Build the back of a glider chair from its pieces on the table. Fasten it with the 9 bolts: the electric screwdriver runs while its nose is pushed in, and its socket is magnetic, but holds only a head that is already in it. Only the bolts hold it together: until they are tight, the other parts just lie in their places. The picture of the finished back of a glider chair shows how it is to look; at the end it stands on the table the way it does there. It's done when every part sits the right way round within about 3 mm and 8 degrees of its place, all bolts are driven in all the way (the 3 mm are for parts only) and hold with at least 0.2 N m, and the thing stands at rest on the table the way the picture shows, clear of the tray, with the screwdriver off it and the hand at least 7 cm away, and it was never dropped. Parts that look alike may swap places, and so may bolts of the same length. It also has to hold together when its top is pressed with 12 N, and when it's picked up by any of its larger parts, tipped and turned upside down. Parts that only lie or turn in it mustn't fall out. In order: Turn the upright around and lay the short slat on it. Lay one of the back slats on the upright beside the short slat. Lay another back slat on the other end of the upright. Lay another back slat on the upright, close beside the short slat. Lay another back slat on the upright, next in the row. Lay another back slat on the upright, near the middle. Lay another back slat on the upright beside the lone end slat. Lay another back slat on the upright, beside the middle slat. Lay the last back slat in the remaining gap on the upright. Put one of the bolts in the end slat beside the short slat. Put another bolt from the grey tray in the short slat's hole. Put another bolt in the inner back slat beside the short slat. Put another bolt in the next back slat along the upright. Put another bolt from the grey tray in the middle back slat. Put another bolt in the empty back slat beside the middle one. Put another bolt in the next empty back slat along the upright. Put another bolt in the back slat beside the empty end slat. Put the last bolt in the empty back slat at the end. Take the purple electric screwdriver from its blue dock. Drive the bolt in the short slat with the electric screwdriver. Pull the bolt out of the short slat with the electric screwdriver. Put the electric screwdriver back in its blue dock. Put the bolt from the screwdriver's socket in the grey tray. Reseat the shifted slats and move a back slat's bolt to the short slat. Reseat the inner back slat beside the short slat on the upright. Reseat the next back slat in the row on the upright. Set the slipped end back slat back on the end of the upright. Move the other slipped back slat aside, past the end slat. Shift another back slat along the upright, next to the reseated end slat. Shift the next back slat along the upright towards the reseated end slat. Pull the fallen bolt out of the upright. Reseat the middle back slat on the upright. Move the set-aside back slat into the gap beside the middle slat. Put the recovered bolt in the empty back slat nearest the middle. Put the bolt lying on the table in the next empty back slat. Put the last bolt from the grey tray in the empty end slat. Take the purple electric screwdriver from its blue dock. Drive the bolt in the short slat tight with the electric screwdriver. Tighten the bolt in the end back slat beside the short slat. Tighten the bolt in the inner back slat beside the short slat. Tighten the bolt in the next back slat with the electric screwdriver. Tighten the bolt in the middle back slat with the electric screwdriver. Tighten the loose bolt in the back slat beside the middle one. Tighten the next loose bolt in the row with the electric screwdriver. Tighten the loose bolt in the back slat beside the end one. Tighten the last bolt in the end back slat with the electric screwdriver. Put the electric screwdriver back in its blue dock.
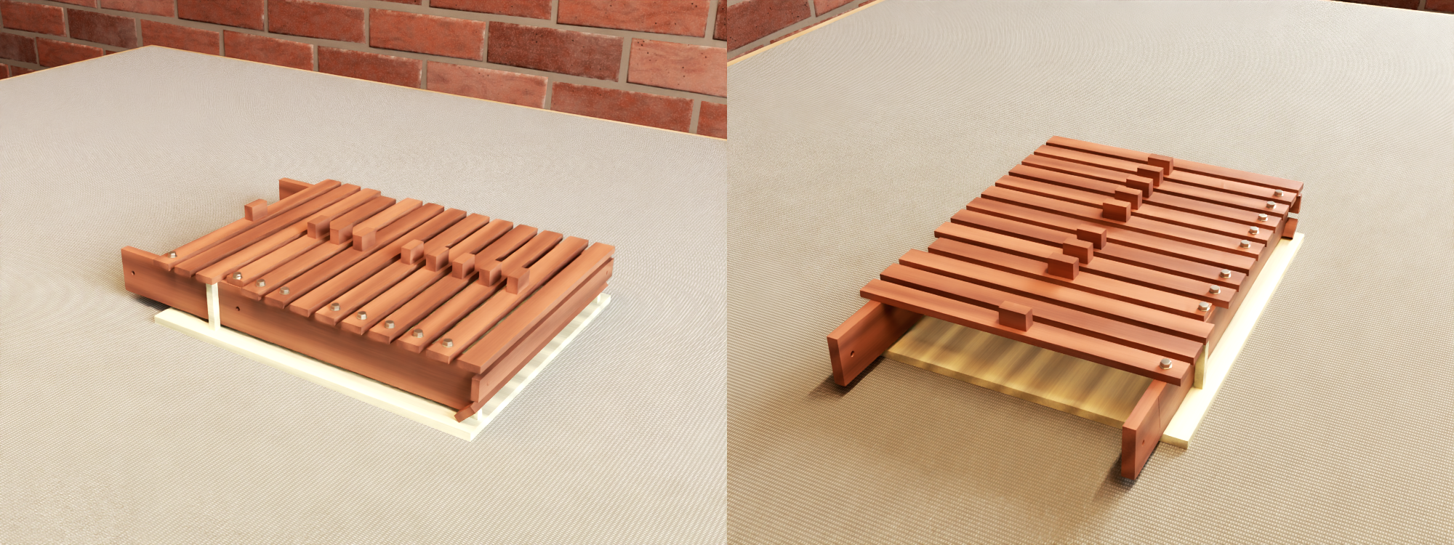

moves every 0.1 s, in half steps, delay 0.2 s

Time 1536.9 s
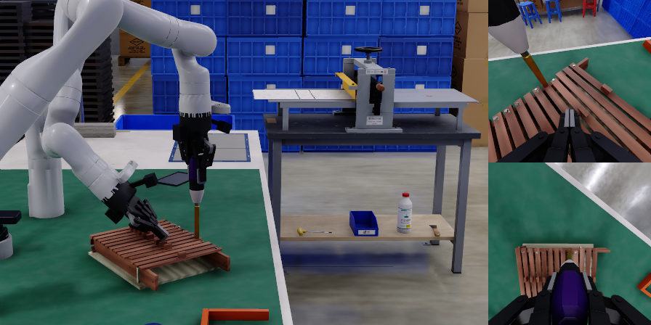C514 R471615678502600503559501419034e426514617 L451647665571570503494510401000e402522702

hold
hold
hold
hold
hold
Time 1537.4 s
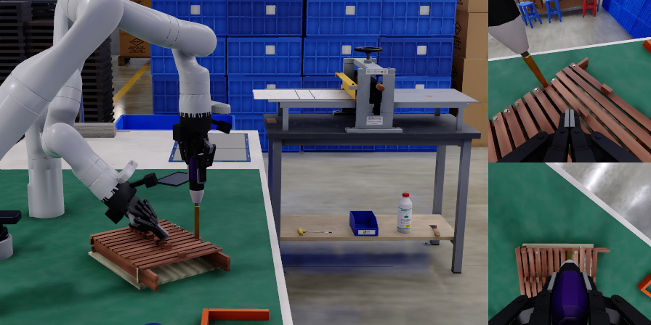C514 R471615678502600503559501419034e426514617 L451647665571570503494510401000e402522702

hold
hold
hold
hold
hold
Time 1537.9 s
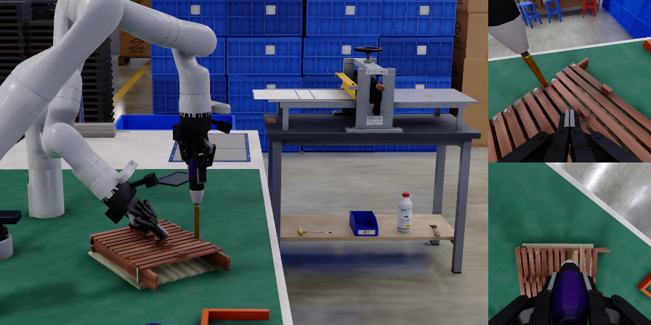C514 R471615678502600503559501419034e426514617 L451647665571570503494510401000e402522702

hold
hold
hold
hold
R500506500 L500504500
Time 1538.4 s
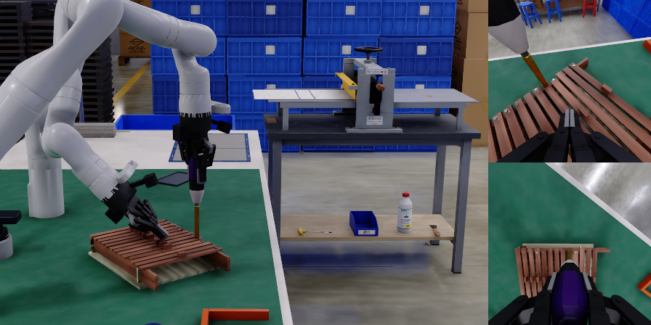C514 R471615678502600503559501419034e426514617 L451647665571570503494510401000e402522702

R500500500 L500508500
R500496498 L500510500
R500494498
R500484498
R502472500e502500498
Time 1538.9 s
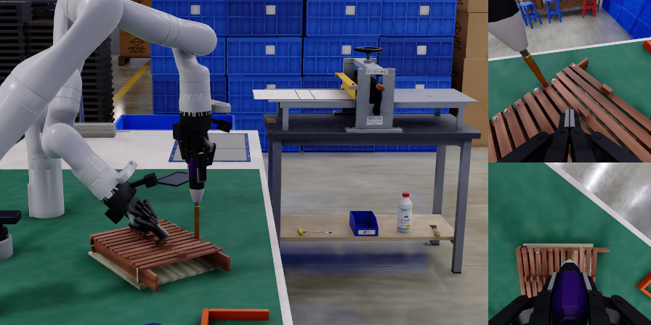C514 R471614678502600503559501419034e425514616 L451647665572570502494510401000e402522702

R503464504498500502500
R503472510499500504500 L500508500
R499490510499500506500 L500502500
R499498510 L500494502
R499506506 L495490507
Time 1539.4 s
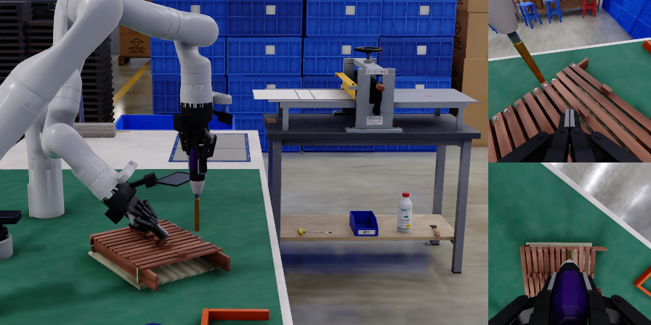C514 R472609678500600502559502419034e426514616 L451647665572570503494510401000e402522702

R498504502 L492488513
L486494518
L487498520
L489502512
R502498500 L497508505
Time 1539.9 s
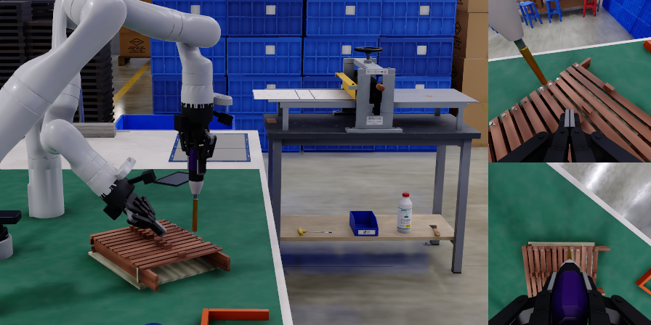C514 R471610680499600502559502419034e427515618 L449645668571570503494510401000e401520704

L500510500
L500510500
L500506500
L502506500
L500508502
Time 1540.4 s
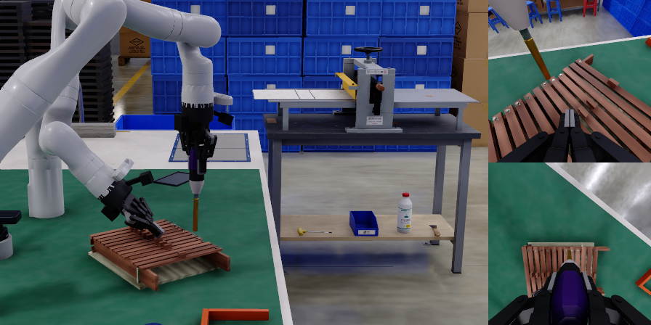C514 R471610679499600502559502419034e427515618 L448647669571570503494510401000e400520703

L500510502
hold
hold
hold
hold
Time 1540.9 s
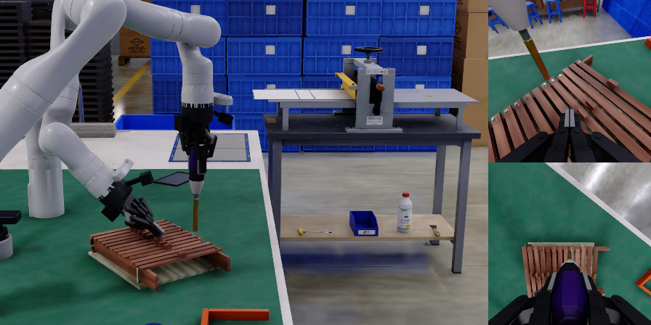C514 R471610679499600502559502419034e427515618 L448647669572570502494510401000e400521702

hold
hold
hold
hold
hold
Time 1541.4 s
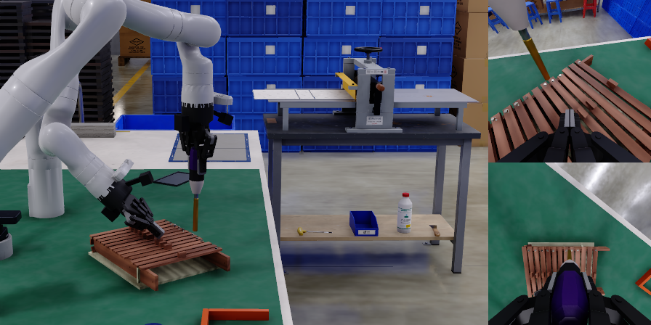C514 R471610679499600502559502419034e427515618 L448647669572570502494510401000e400521702

hold
hold
hold
hold
hold
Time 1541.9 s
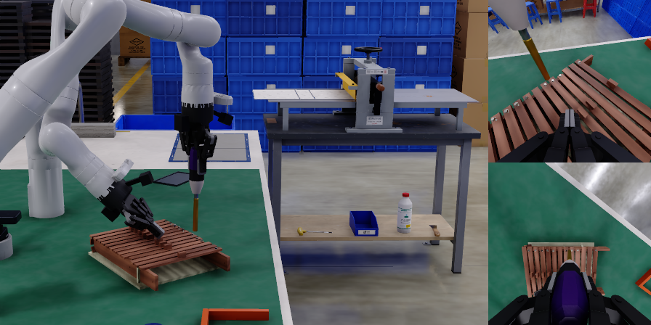C514 R471610679499600502559502419034e427515618 L448647669572570502494510401000e400521702

hold
hold
hold
hold
hold
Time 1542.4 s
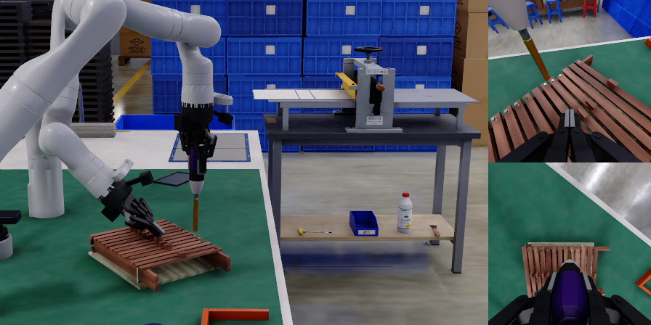C514 R471610679499600502559502419034e427515618 L448647669572570502494510401000e400521702

hold
hold
hold
hold
hold
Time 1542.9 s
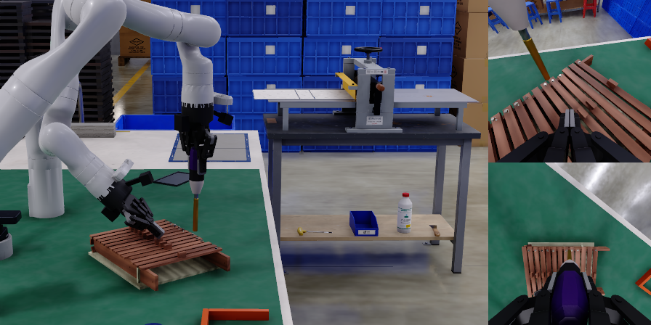C514 R471610679499600502559502419034e427515618 L448647669572570502494510401000e400521702

hold
hold
hold
hold
hold
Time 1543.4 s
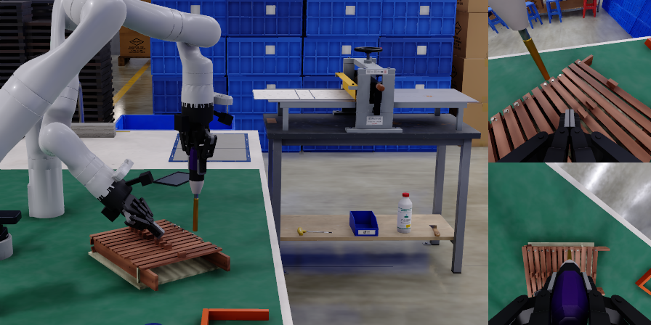C514 R471610679499600502559502419034e427515618 L448647669572570502494510401000e400521702

hold
hold
hold
hold
hold
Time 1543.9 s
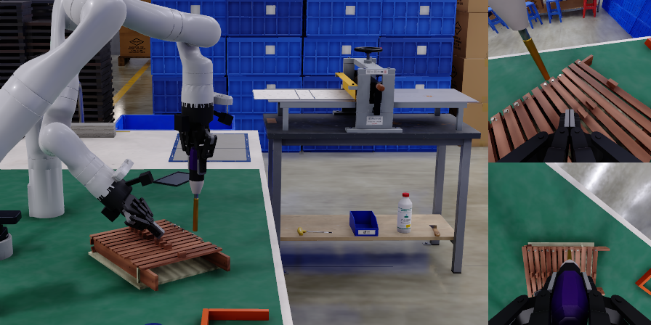C514 R471610679499600502559502419034e427515618 L448647669572570502494510401000e400521702

hold
hold
hold
hold
hold
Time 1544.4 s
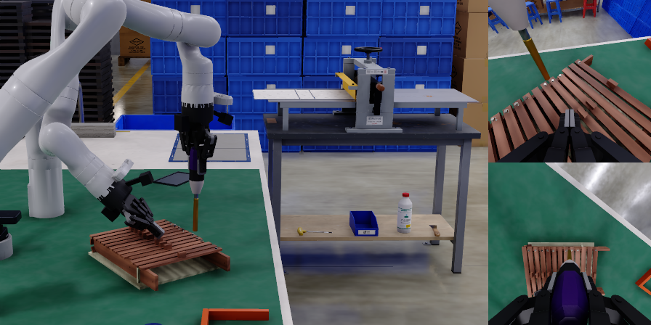C514 R471610679499600502559502419034e427515618 L448647669572570502494510401000e400521702

hold
hold
hold
hold
hold
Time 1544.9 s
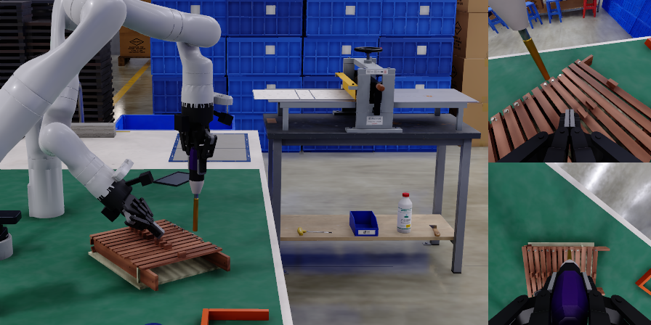C514 R471610679499600502559502419034e427515618 L448647669572570502494510401000e400521702

hold
hold
hold
hold
hold
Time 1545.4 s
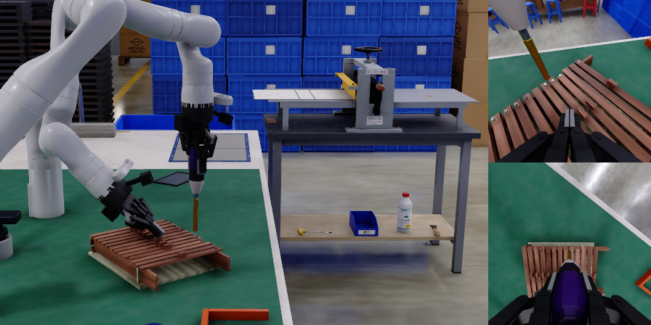C514 R471610679499600502559502419034e427515618 L448647669572570502494510401000e400521702

hold
hold
hold
hold
hold
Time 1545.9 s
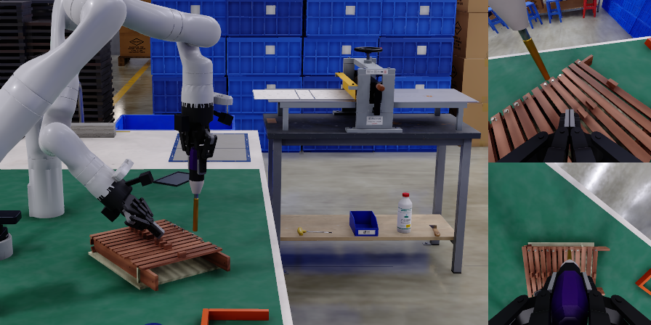C514 R471610679499600502559502419034e427515618 L448647669572570502494510401000e400521702

hold
hold
hold
hold
hold
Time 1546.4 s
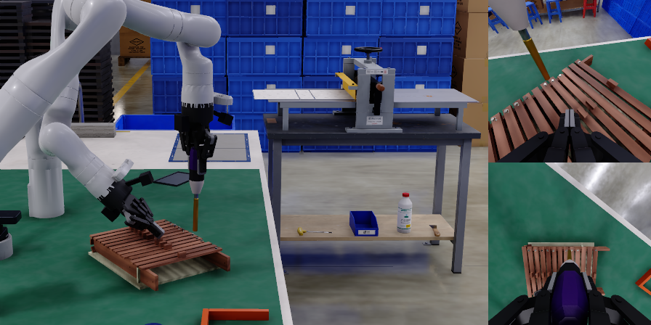C514 R471610679499600502559502419034e427515618 L448647669572570502494510401000e400521702

hold
hold
hold
hold
hold
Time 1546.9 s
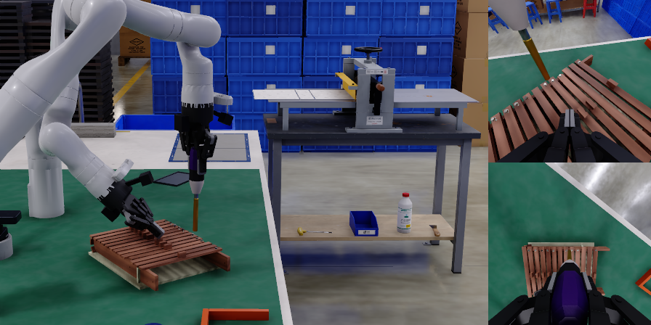C514 R471610679499600502559502419034e427515618 L448647669572570502494510401000e400521702

hold
hold
hold
hold
hold
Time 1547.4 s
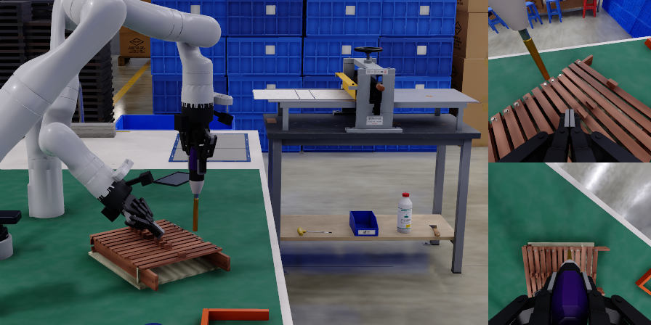C514 R471610679499600502559502419034e427515618 L448647669572570502494510401000e400521702

hold
hold
hold
R498498498502500502500
R496498499504500501500
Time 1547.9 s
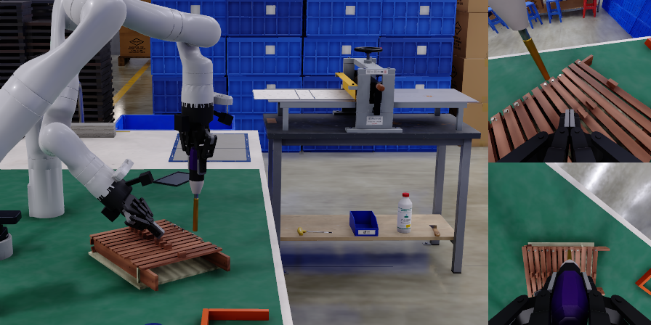C514 R471610679499600502559502419034e427515618 L448647669572570502494510401000e400521702

R495498495506500499500
R491500495508500499500
R493500493510500499500
R495500495508500499500
R497496496506500499500
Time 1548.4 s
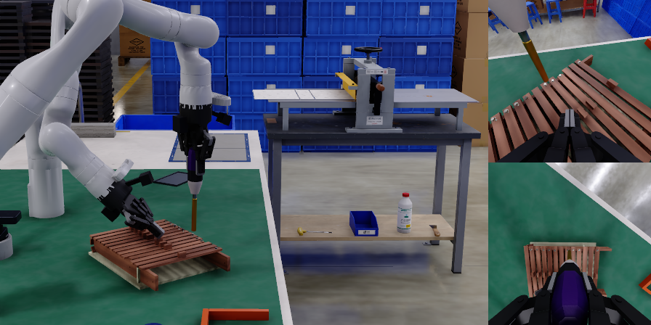C514 R470610679499600506559506419034e426514614 L448647669572570502494510401000e400521702

R496498501
R498498500
hold
hold
hold
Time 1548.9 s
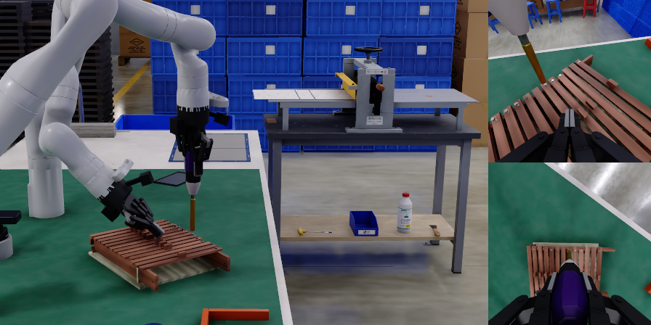C514 R469610678500599511559509419034e424512610 L448647669572570502494510401000e400521702

hold
hold
hold
hold
hold
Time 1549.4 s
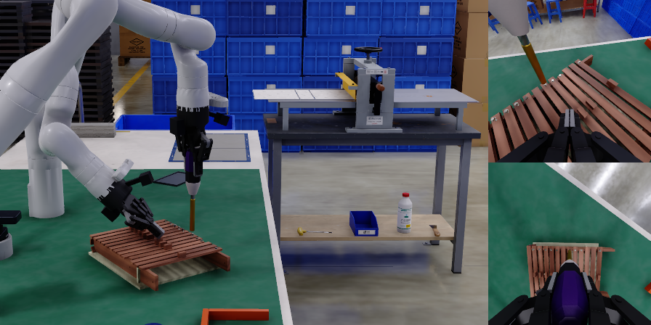C514 R469610678500599511559509419034e424512611 L448647669572570502494510401000e400521702

hold
hold
hold
hold
hold
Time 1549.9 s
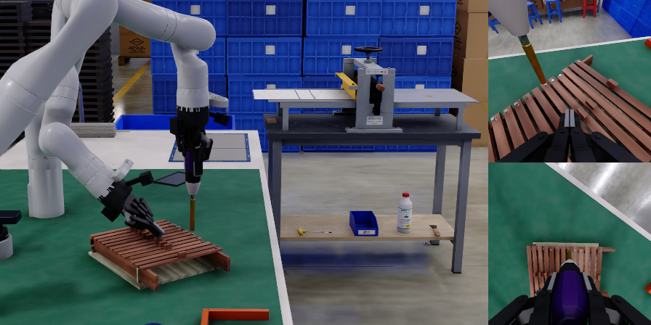C514 R469610678500599511559509419034e424512611 L448647669572570502494510401000e400521702

hold
hold
hold
hold
hold
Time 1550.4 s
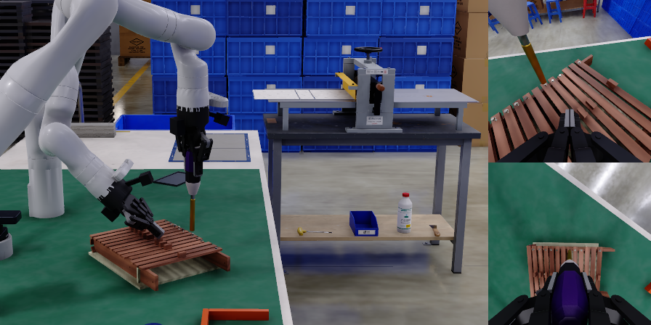C514 R469610678500599511559509419034e424512611 L448647669572570502494510401000e400521702

hold
hold
hold
hold
hold
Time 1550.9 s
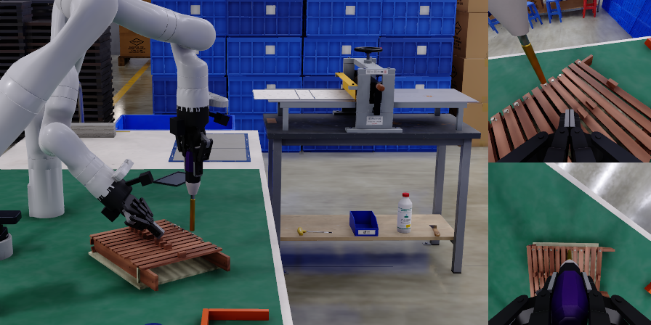C514 R469610678500599511559509419034e424512611 L448647669572570502494510401000e400521702

hold
hold
hold
hold
hold
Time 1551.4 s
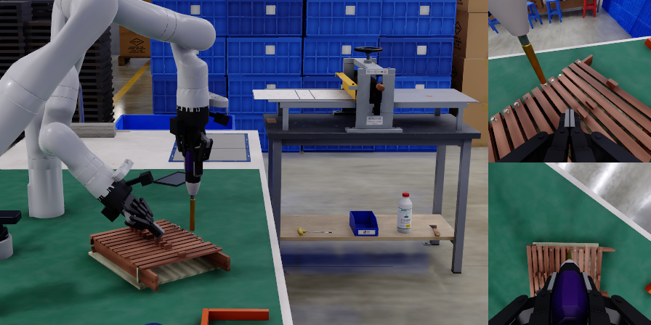C514 R469610678500599511559509419034e424512611 L448647669572570502494510401000e400521702

hold
hold
hold
hold
hold
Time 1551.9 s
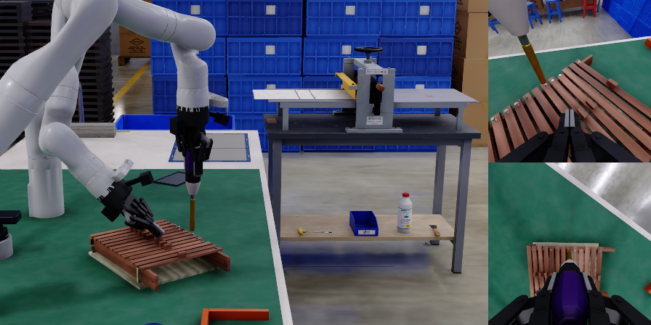C514 R469610678500599511559509419034e424512611 L448647669572570502494510401000e400521702

hold
hold
hold
hold
hold
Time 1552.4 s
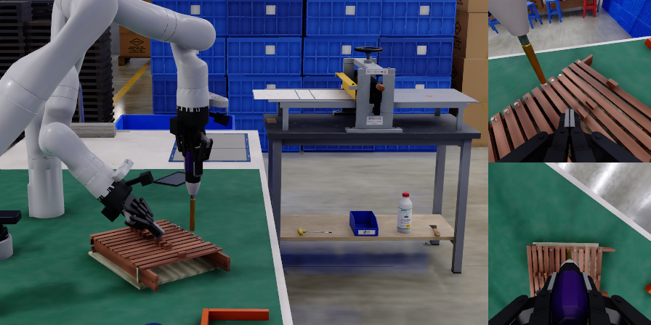C514 R469610678500599511559509419034e424512611 L448647669572570502494510401000e400521702

hold
hold
hold
hold
hold
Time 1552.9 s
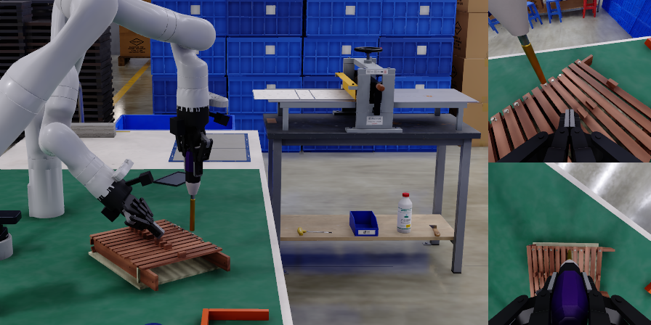C514 R469610678500599511559509419034e424512611 L448647669572570502494510401000e400521702

hold
hold
hold
hold
hold
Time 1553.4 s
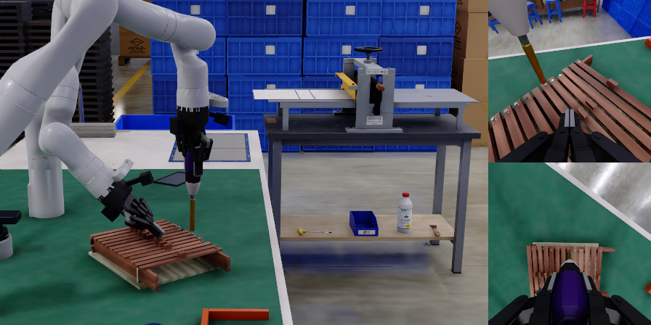C514 R469610678500599511559509419034e424512611 L448647669572570502494510401000e400521702

hold
hold
hold
hold
hold
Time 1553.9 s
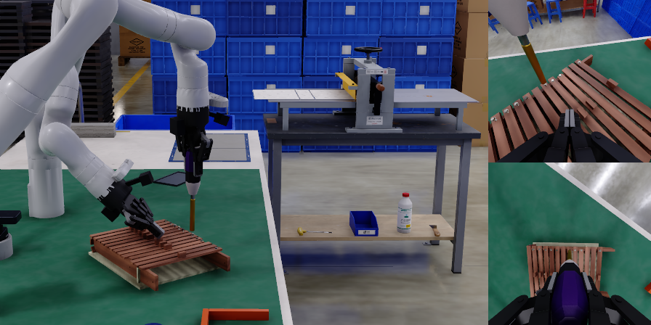C514 R469610678500599511559509419034e424512611 L448647669572570502494510401000e400521702

hold
hold
hold
hold
hold
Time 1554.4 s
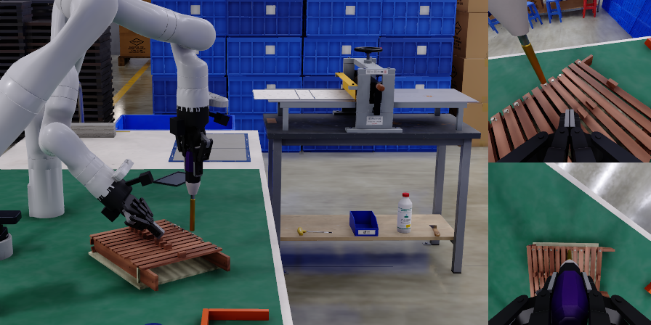C514 R469610678500599511559509419034e424512611 L448647669572570502494510401000e400521702

hold
hold
hold
hold
hold
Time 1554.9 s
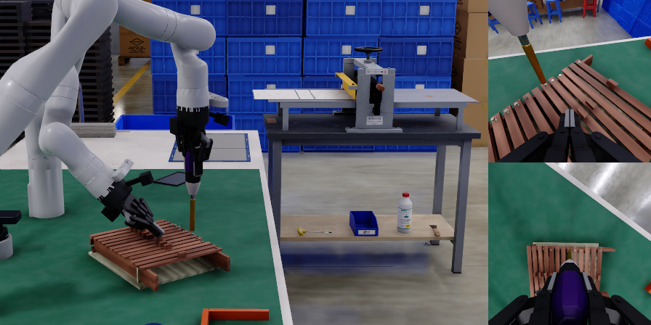C514 R469610678500599511559509419034e424512611 L448647669572570502494510401000e400521702

hold
hold
hold
hold
hold
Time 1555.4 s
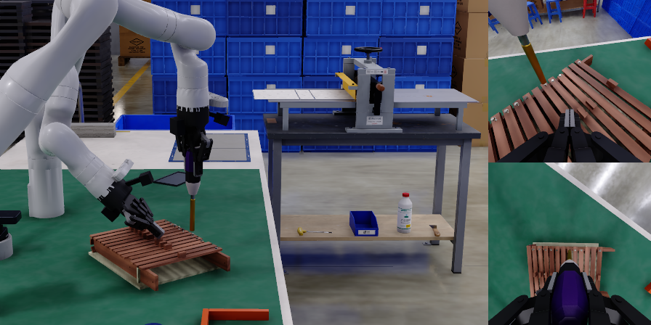C514 R469610678500599511559509419034e424512611 L448647669572570502494510401000e400521702

hold
R500500500
R502502500
R502504500
R502504500
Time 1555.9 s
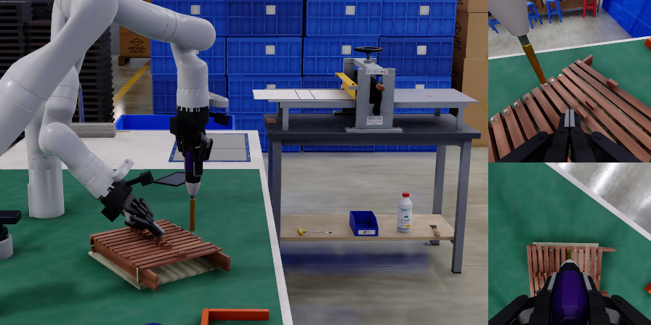C514 R469610678500599511559509419034e424512611 L448647669572570502494510401000e400521702

R500502500
R500502500
R500502498
R500502498
R500502500
